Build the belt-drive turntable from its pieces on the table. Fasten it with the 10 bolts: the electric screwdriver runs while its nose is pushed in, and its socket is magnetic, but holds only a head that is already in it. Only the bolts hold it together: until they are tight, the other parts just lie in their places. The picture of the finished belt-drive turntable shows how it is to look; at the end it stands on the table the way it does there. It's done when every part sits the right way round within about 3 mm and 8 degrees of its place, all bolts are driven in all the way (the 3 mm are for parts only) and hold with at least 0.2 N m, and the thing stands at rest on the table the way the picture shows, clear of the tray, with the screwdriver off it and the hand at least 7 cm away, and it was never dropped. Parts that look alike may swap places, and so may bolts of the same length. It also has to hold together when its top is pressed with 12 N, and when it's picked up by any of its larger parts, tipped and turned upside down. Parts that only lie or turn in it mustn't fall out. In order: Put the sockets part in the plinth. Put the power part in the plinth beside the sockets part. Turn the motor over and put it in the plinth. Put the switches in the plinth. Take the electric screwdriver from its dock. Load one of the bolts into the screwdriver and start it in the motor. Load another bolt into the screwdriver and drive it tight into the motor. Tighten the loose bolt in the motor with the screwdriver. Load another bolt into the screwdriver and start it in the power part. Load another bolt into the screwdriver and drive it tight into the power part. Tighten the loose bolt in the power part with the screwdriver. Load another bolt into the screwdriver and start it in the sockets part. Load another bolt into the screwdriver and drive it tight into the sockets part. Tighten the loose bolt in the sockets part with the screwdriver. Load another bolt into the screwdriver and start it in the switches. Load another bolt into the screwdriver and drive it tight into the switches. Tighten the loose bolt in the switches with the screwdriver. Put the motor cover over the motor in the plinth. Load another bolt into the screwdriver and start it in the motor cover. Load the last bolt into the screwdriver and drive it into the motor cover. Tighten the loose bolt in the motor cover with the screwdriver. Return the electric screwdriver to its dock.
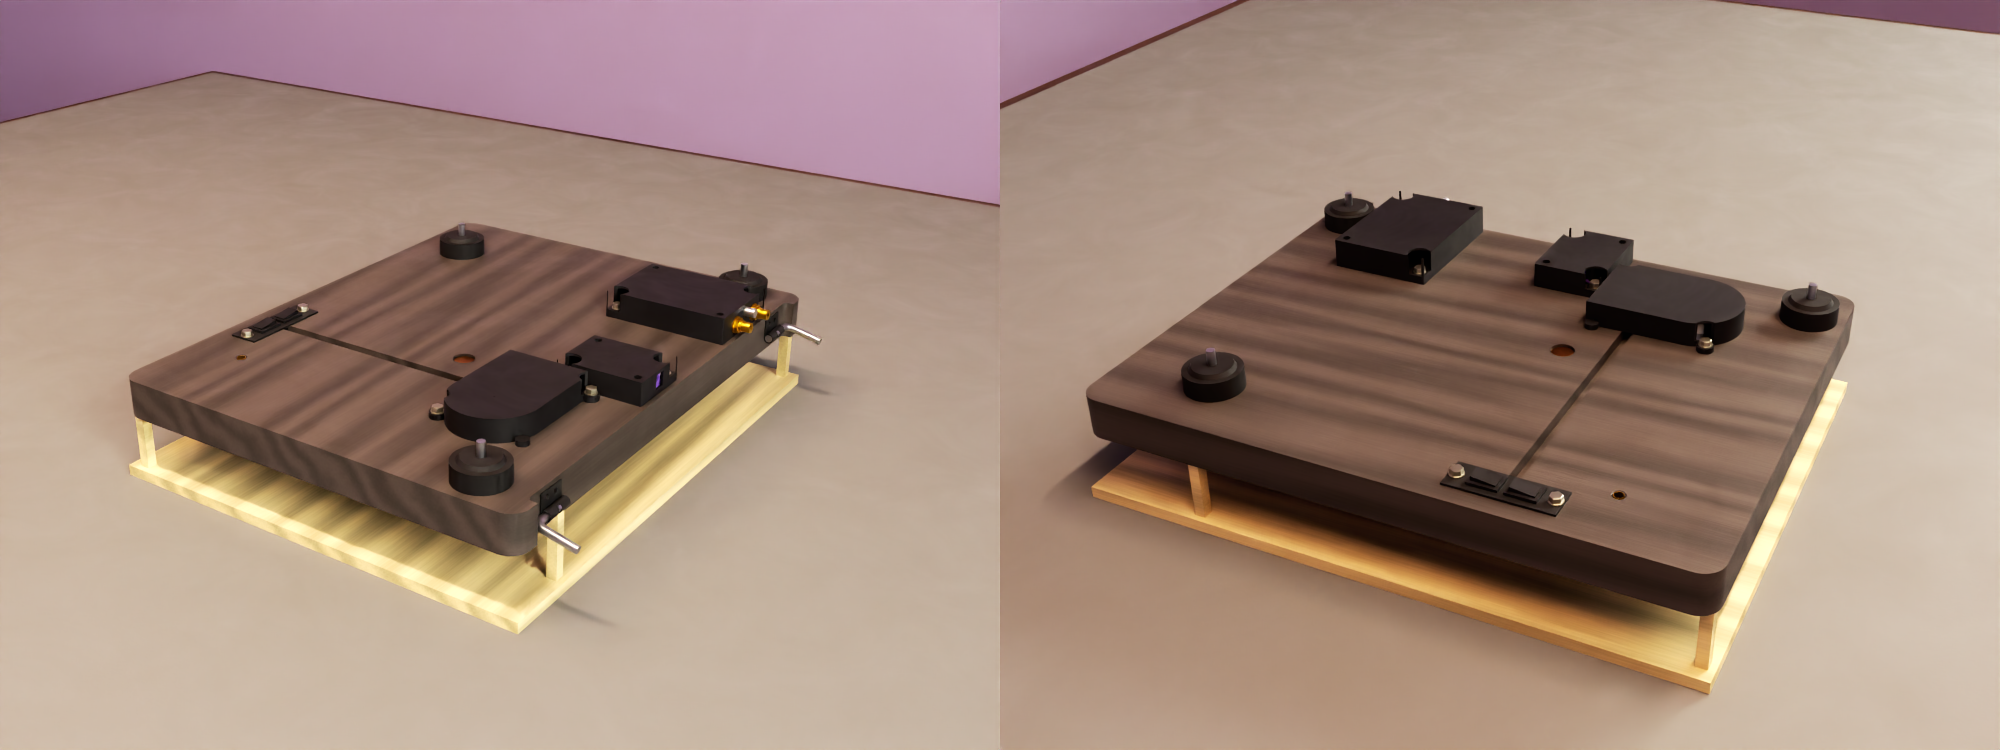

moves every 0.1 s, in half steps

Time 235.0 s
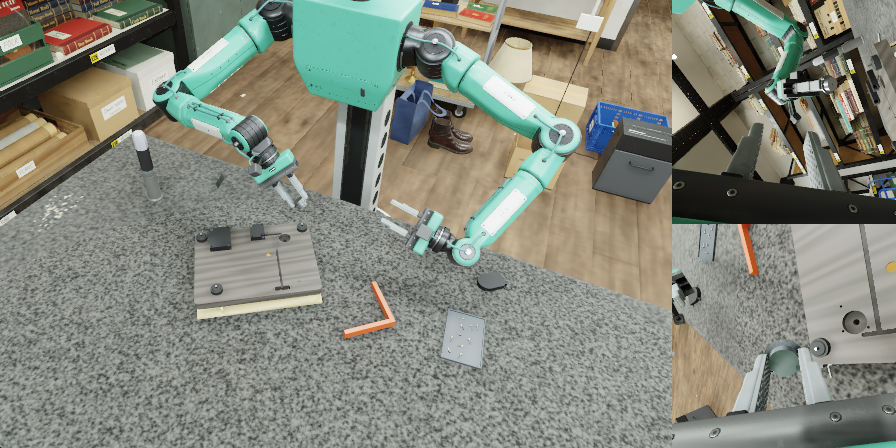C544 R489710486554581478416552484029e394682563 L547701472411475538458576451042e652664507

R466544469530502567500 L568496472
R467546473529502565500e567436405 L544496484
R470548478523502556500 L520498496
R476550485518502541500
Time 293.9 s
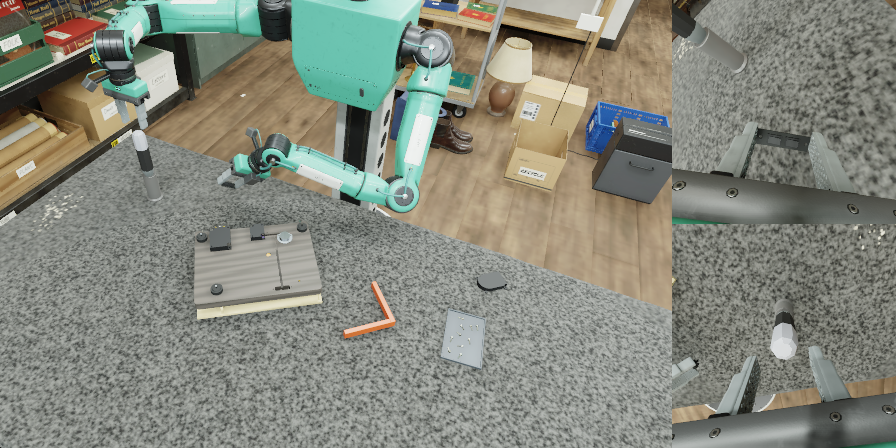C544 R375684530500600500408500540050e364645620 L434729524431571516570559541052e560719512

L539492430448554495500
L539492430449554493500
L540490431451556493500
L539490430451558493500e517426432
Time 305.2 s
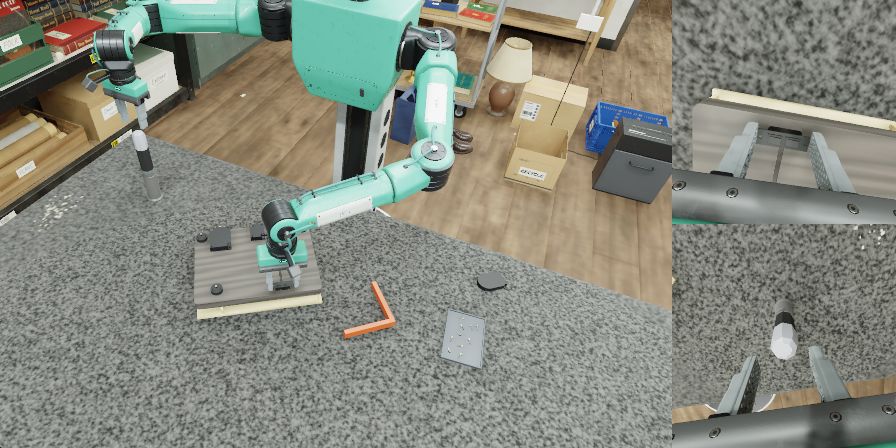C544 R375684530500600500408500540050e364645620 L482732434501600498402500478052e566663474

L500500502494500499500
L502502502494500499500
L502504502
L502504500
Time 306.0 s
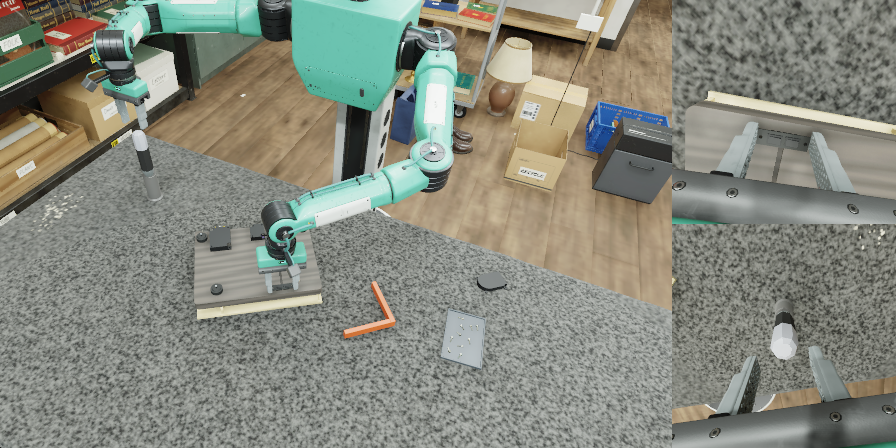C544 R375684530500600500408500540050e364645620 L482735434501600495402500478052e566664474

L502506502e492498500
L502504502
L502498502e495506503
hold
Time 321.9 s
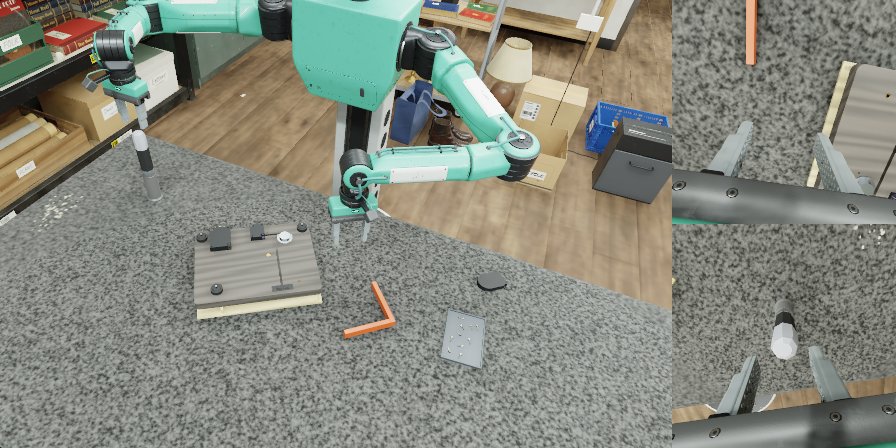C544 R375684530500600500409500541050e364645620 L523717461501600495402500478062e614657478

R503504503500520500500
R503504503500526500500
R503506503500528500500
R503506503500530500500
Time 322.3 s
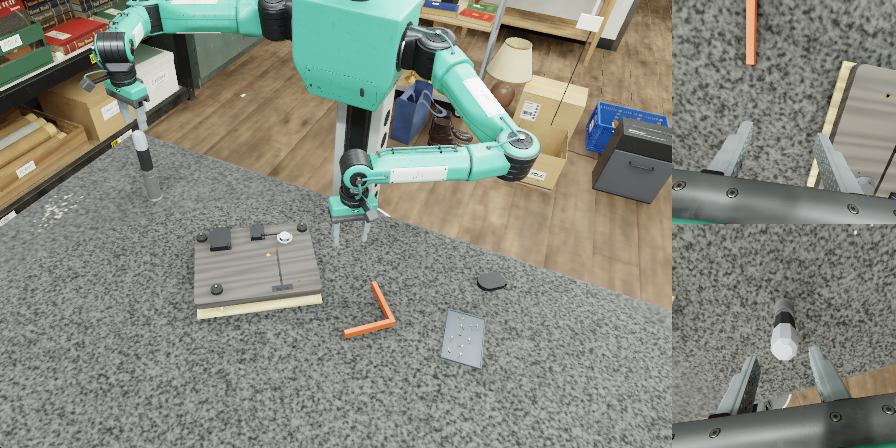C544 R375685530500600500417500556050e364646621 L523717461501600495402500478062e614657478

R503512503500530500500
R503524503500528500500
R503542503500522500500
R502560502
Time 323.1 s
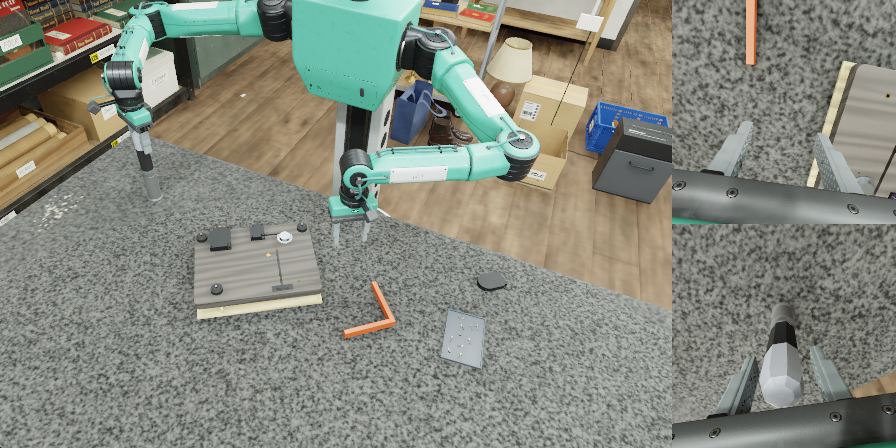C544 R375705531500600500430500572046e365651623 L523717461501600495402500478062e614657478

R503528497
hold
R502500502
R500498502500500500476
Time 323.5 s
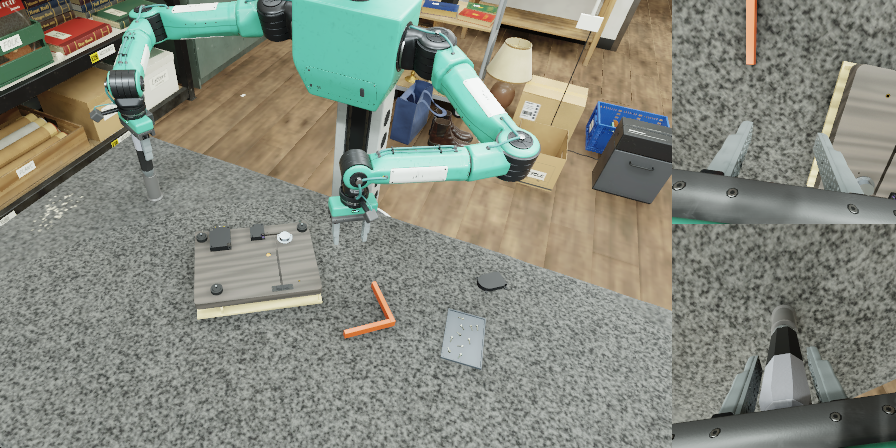C544 R376709530500600501430499572046e365652622 L523717460501600495402500478062e614657478

R500498502
hold
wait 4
R502488502
R502476500
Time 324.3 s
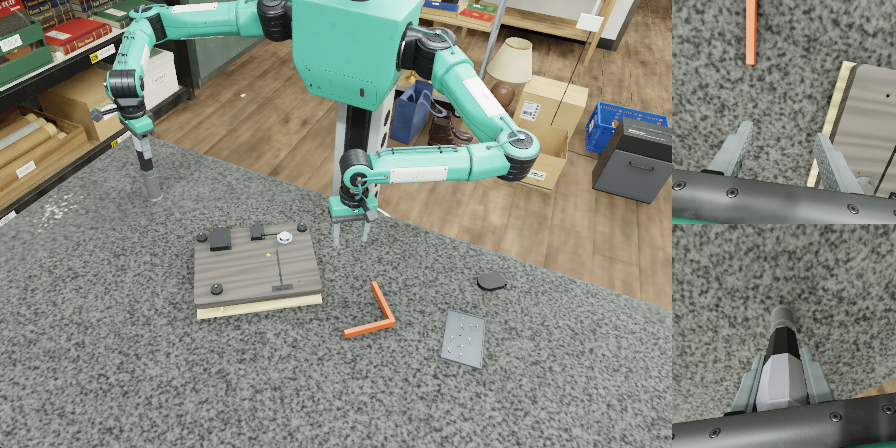C544 R375708530500600501430499572032e365652622 L523717460501600495402500478062e614657478

R502456500e497484497
R502438502 Le498494498
R501422504
R502414502
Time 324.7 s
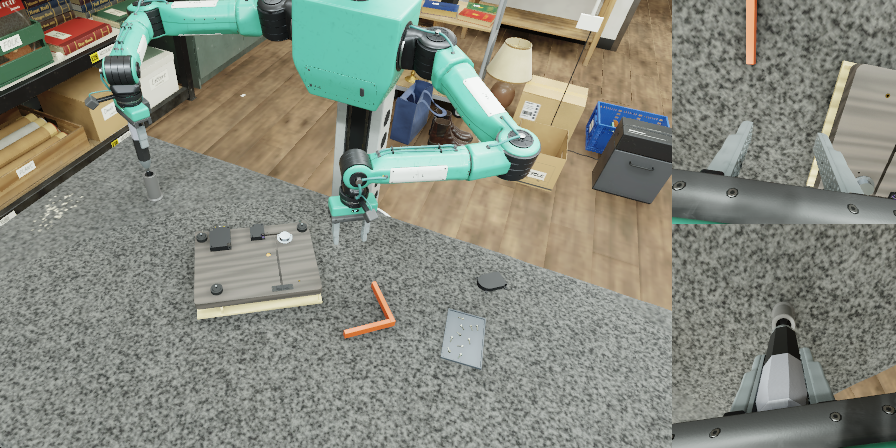C544 R375697530500600501430499572032e364648622 L523717460501600495402500478062e614656478

R502414502498500500500
R502416502
R502432502
R502452502
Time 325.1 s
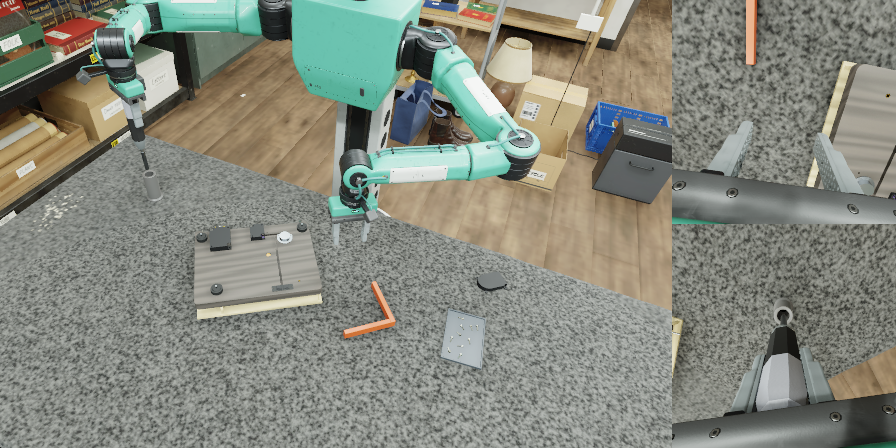C544 R375681530500600500430500572032e364645621 L523717460501600495402500478062e614656478

R502474502
hold
R502494502
hold
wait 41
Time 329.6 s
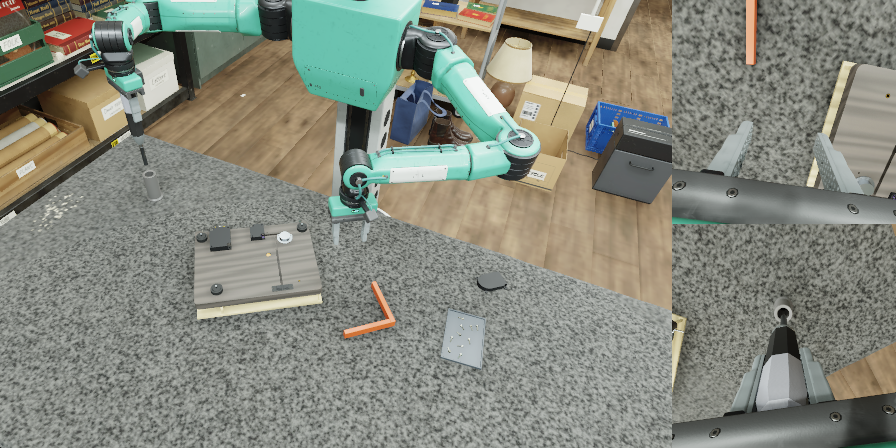C544 R375679530500600500430500572032e364644621 L523717460501600495402500478062e614656478

B500507500
B500519500
B500533500
B500546500
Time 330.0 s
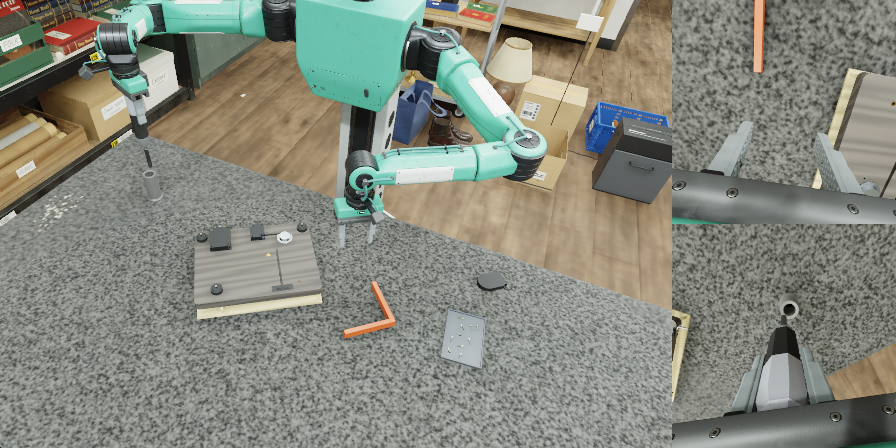C544 R381679528501600500430500572032e370644618 L528717458502600495402500478062e621656475

B500556501
B500561501
B500562500
B500560500
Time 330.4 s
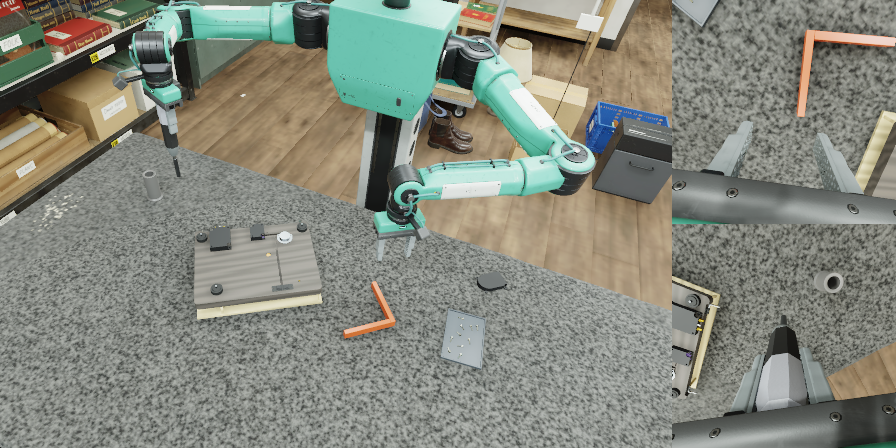C544 R405678517500600500430500572032e393644607 L552717448501600495402500478062e643656466

B500554500
B500544501
B500532501
B500517501
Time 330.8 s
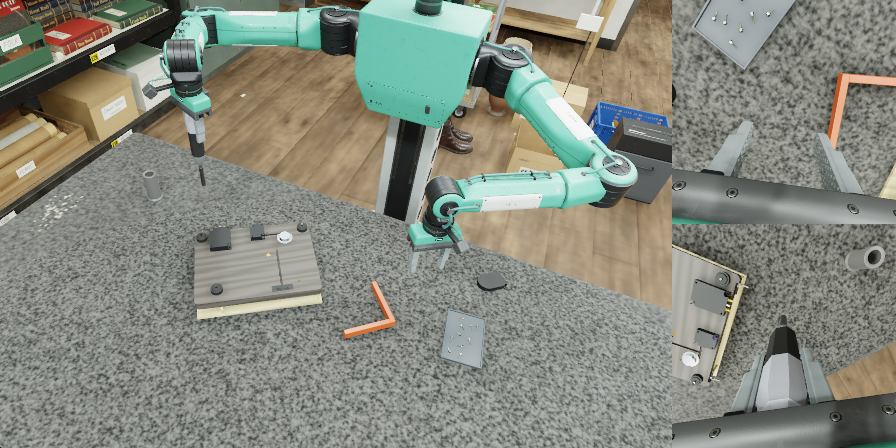C544 R421678510500600500430500572032e410644600 L569717440501600495402500478062e661656458

hold
hold
hold
hold
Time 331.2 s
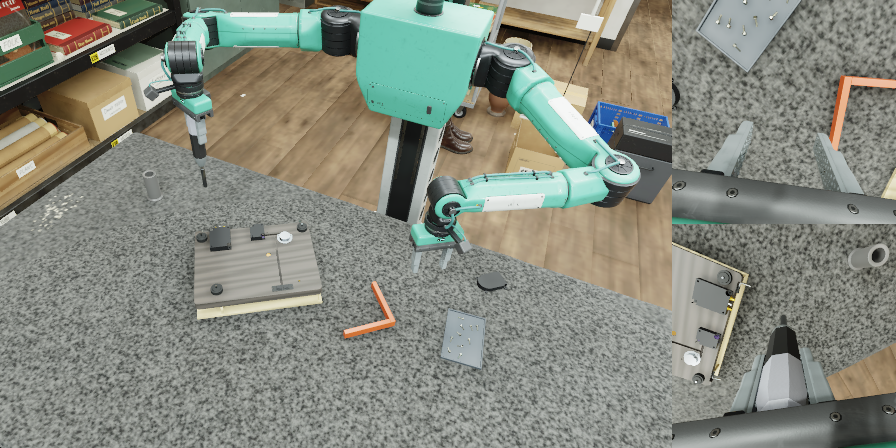C544 R422679509500600500430500572032e411644599 L570717440501600495402500478062e662656458

hold
hold
hold
hold
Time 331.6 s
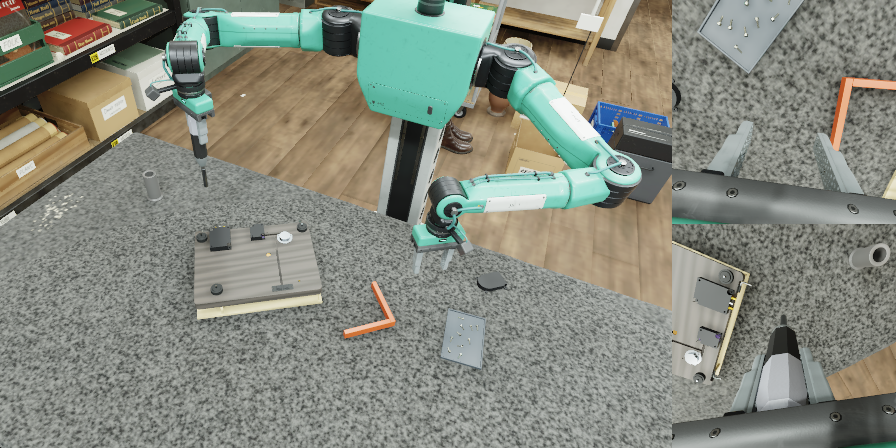C544 R423679509500600500430500571032e412644599 L571717440501600495402500478062e662656458

hold
hold
hold
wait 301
R508494500 L506502499500498500494
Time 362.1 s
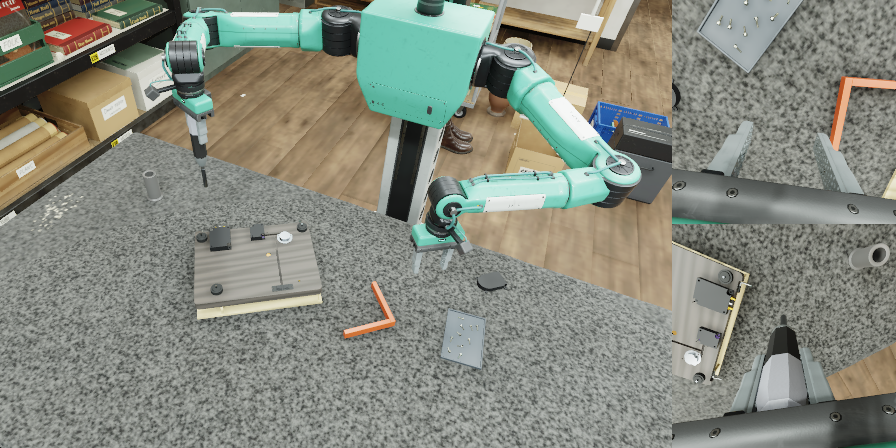C544 R423679509500600500430500572032e411644599 L571717440501600495402500478062e662656458

R523496495500498500500 L512508491500496500500
R544496488500494500500 L524518478502492502486
R571496480500492500500 L537532463505488503500
R593494475500490500500 L547544452505484503483
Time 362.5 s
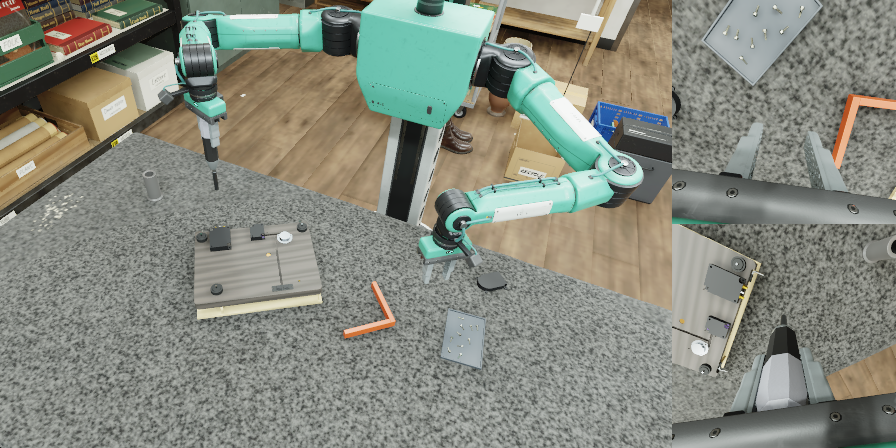C544 R433679506500600500427500569032e412645595 L576722434501600498404500471032e665657459

R606492472500488500500 L555552442505480503500
R610492469500488500500 L556556440505478503488
R607494467500488500500e512502419 L554556441504478501500
R605498466500488500500 L546556451502482502496
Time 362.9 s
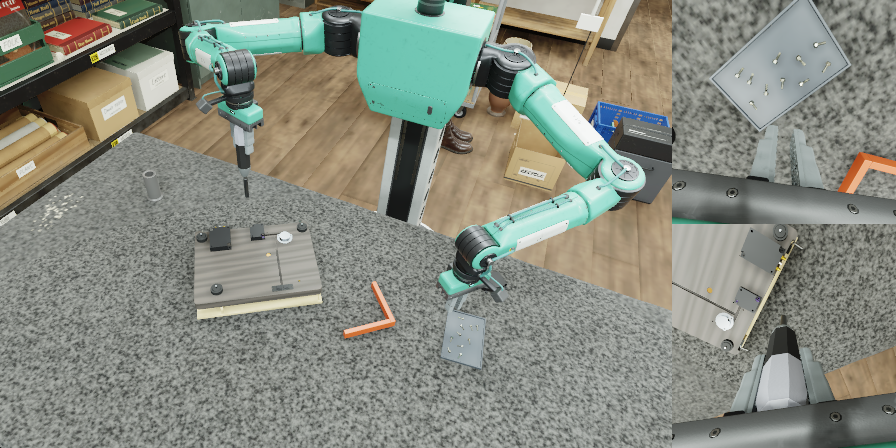C544 R453678500500600501422500563032e413646581 L586733423499600501409500458014e669661462

R606498468500486500500 L533550466502488502500
R608496469500486498500e524492415 L520542481500492500500
R610492469498488498500e528476414 L509532494e489508498
R610492469498488500500e533466412 L504524499
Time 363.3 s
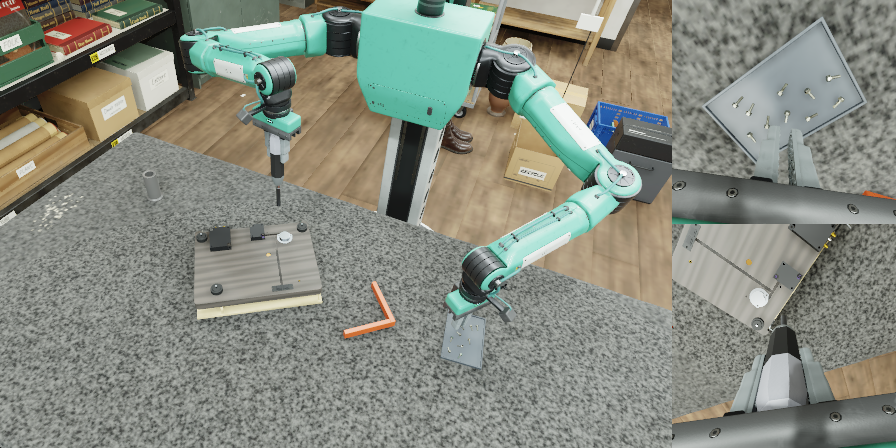C544 R478678492500600500416500554032e418644563 L591743417499600502412500452009e669665463

R610494469500488500500 L500514500
R610498469500488500500 L500514502500500500503
R610496469500488498500e555496408 L500508500500500500503
R607494467500486498500 L500504502500500500497
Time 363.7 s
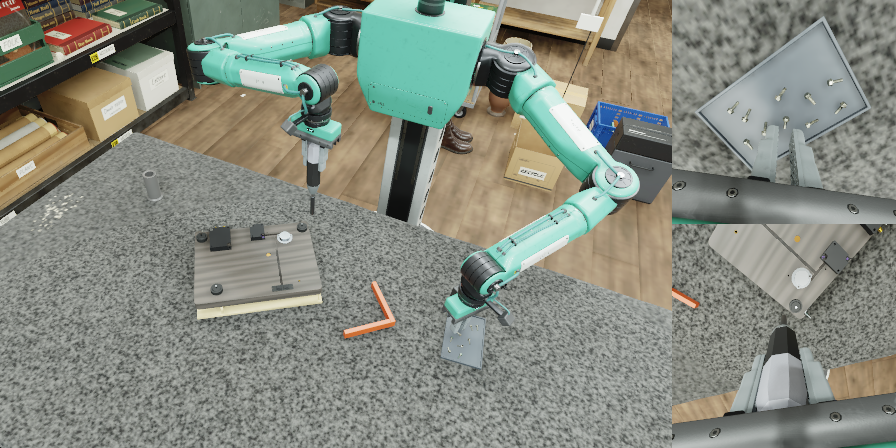C544 R501678485500600501412500547032e428641544 L591746417499600502412500452010e668665463

R605492466500486500500
R605494466498488500500 L500496502
R607496467498488500500
R602496471500488498500e576494429
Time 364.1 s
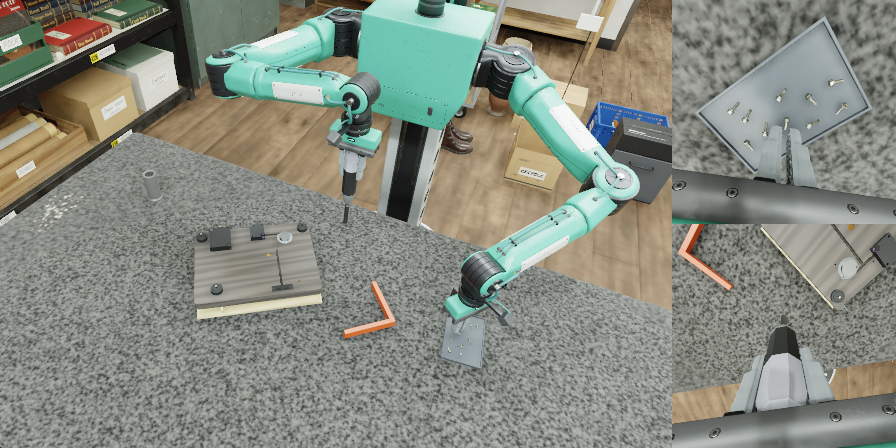C544 R521678478500600501408499539032e443640526 L591746417499600502412500452006e668666463

R591496475500490498500
R572498484498492498500
R549498491498494500500
R532496495500496500500
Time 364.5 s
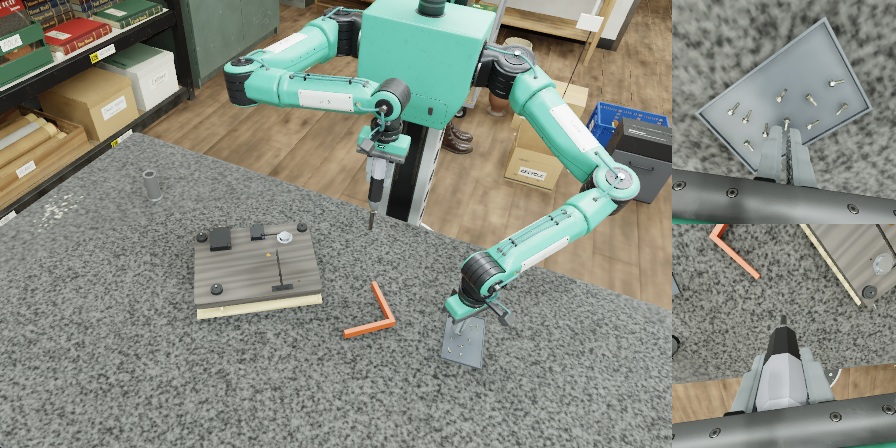C544 R538678474500600500406500533032e456639516 L591746417499600502412500452006e668666463

R520496498
R514496499500498498500
R508496500
R504496501
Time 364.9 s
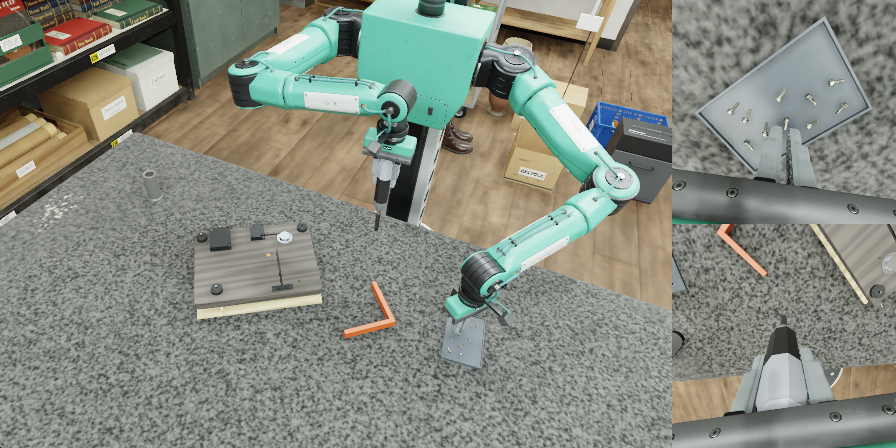C544 R540678473501600501405500532032e459639514 L591746417499600502412500452006e668666463

hold
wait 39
L500498502500498500500
L500500500500496500500
L500502500500494500500
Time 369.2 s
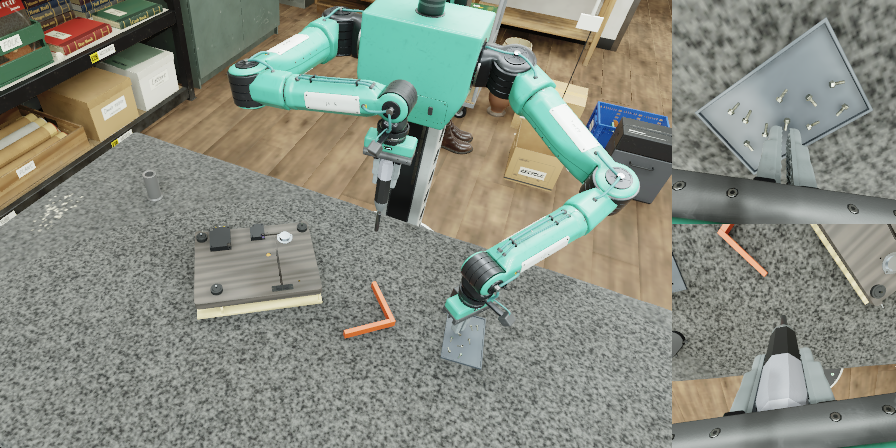C544 R541678473501600501405500532032e459640514 L591746417499600502413500452006e668666463

L498504502500494500500
L498506502
L498508502
L500508502
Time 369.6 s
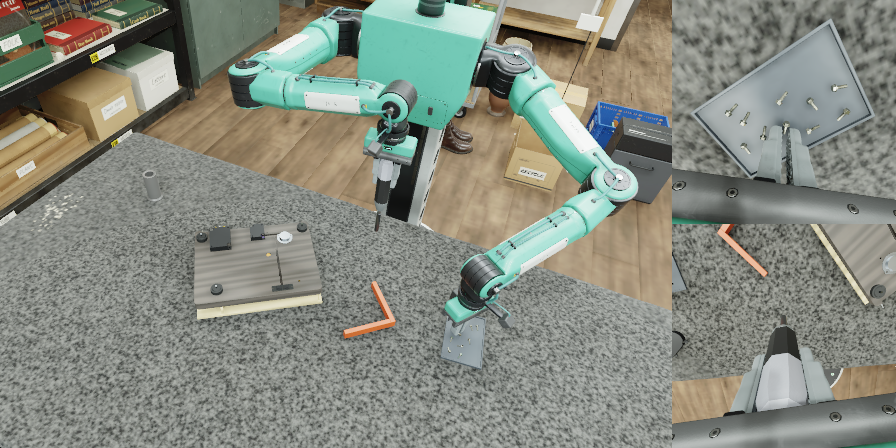C544 R541678473501600501405500532032e459640514 L591748417499600502414500449006e668667463

L500508502
L500506502
L500498502
hold
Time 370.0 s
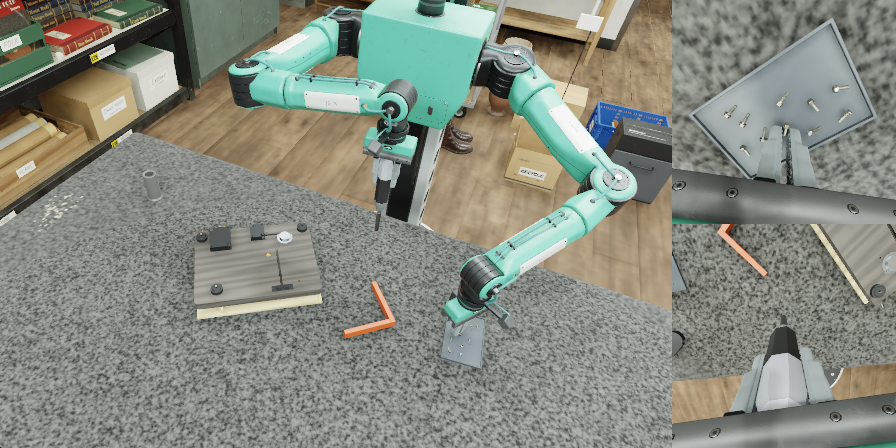C544 R541678473501600500405500532032e459640514 L591749417499600502414500449006e668667463

hold
hold
hold
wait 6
L498498502500500500494
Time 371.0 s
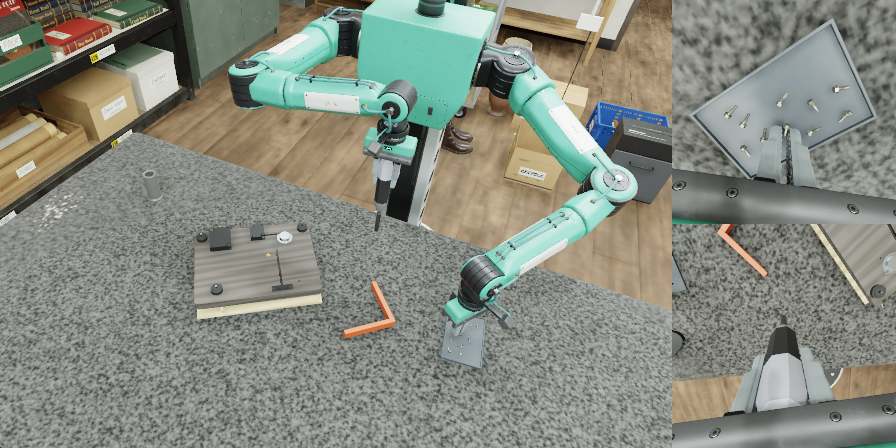C544 R541678473501600501405500532032e459640514 L591749417499600502414500449005e668667463

hold
hold
hold
hold
L500486502
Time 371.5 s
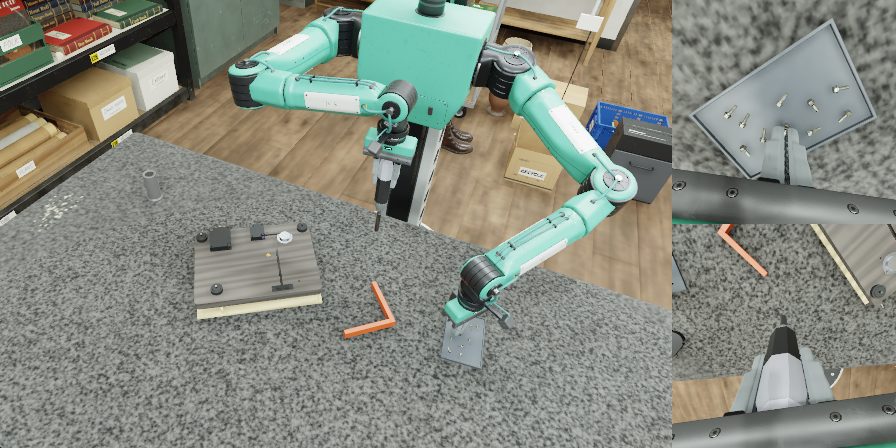C544 R541679473501600501405500532032e459640514 L591749417499600502414500449001e668667463

L500470502
L495448507500490502500
L489432515504478507500
L481442523509460512500
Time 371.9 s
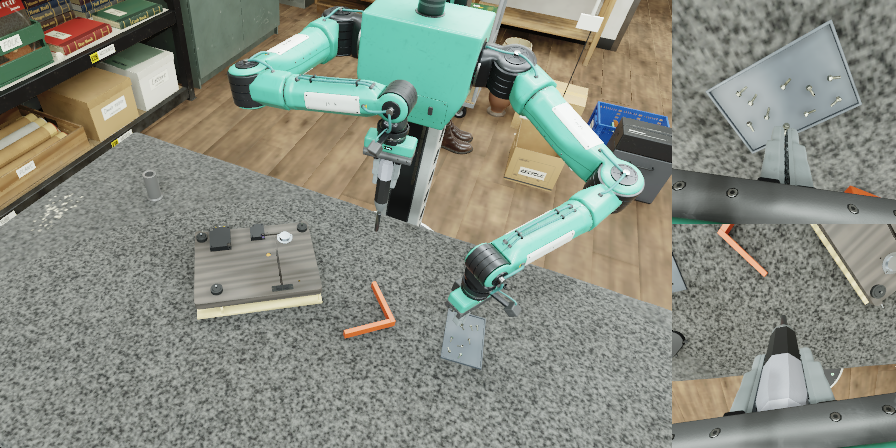C544 R541678473501600501405500532032e459640514 L590738418495600504420498440001e670664463

L473466533514442515500
L468486538518432516500
L468492538520430518500e512508509
L468492540524430517500
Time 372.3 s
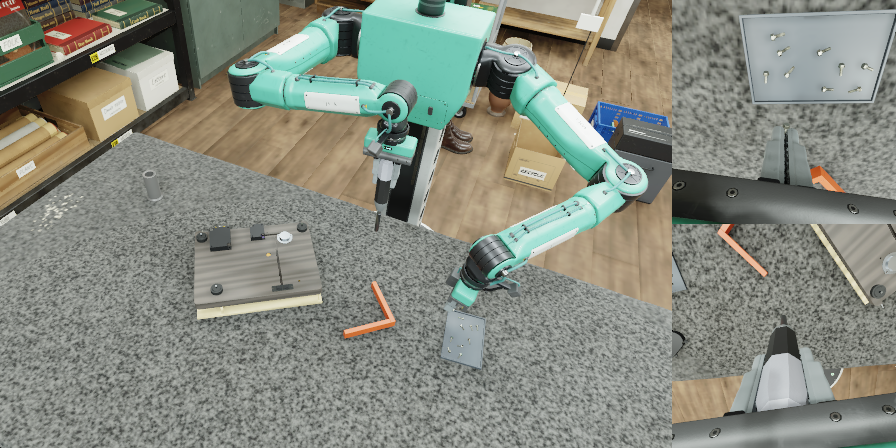C544 R541678473501600501405500532032e459640514 L583735425480597510458501409001e674665465

L468490540528430514500
L468492540530432514500
L470492540532432513500
L470494540535434510500
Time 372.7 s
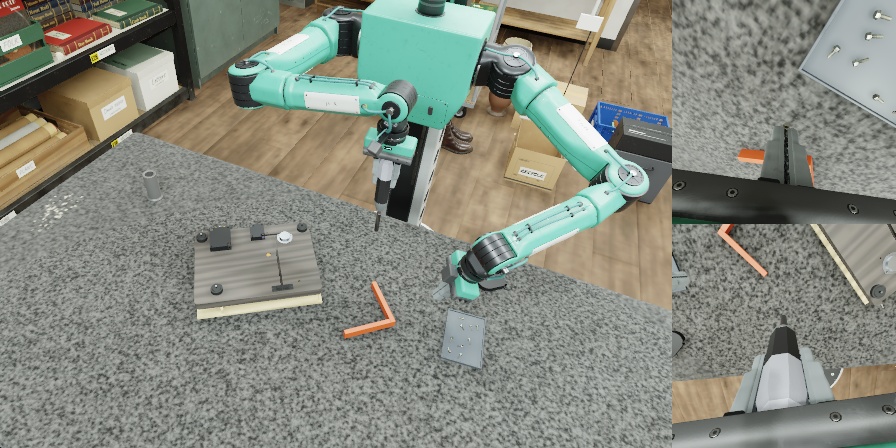C544 R541679473501600501405500532032e459639514 L578734432465592516499517402001e677668468

L468492540539434510500
L468492540541436509500e508510508
L470490542543438509500
L470488540546442506500
